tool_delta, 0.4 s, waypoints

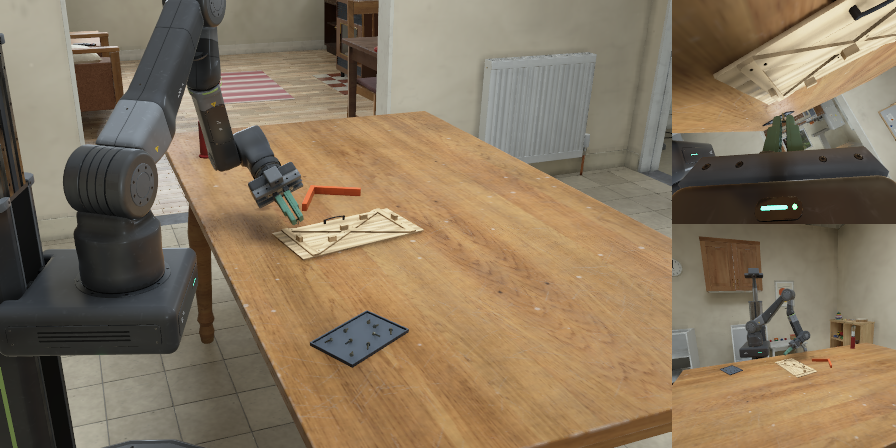R -85 593 1432, 49 50 -72, 87 -36 34, 6. Base. Camera 1420, 0 39 92, 100 0 0

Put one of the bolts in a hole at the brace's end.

R534502455495483458494 B500500500
